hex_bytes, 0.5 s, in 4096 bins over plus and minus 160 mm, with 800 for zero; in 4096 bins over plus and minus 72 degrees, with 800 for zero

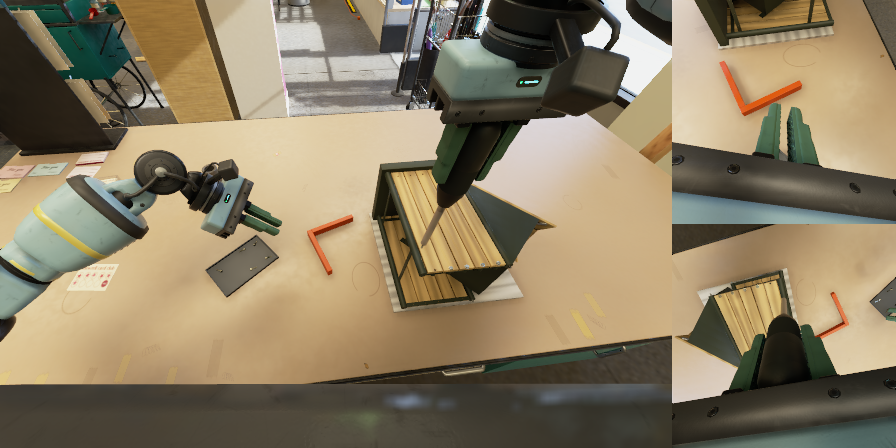R 142 194 231, -1 100 2, -99 -1 -11, 36. L -128 421 322, 74 67 -1, -18 19 -97, 9. Base. Head 0 52. Camera 565, 0 79 62, 100 0 0

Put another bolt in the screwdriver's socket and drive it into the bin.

93774280A800800800C3B352A2959C6CB4C8938E9B800800800800800
